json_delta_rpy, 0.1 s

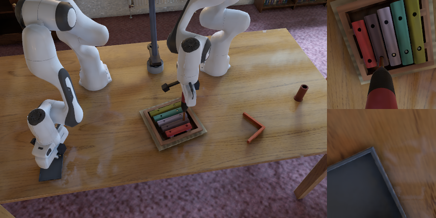R 525 -535 15, 0 0 -100, -91 42 0, 6. L 448 77 223, 0 0 -100, -100 0 0, 35. Camera 1261 -161 1137, -63 11 -77, 16 99 0

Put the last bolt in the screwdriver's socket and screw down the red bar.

{"right": {"position": {"x": -0.4, "y": -2.0, "z": 0.0}, "grip": 0.00}, "left": {"grip": 0.32}}
